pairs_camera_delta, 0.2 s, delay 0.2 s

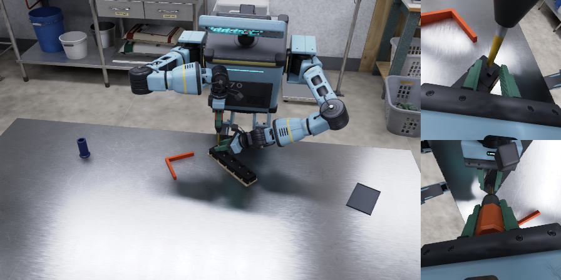R 36 -84 1638, 0 79 61, -10 61 -79, 33. L 40 27 1728, -80 19 57, 39 -57 73, 33. Base. Camera 1133, 0 -79 -61

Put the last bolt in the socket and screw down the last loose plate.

R: position x=-2 y=+7 z=+6 rotation rx=+0.0 ry=+12.3 rz=+9.6 grip=-33 | L: position x=+0 y=+0 z=+0 | base forward=+0 left=+0 turn_left=+0.0
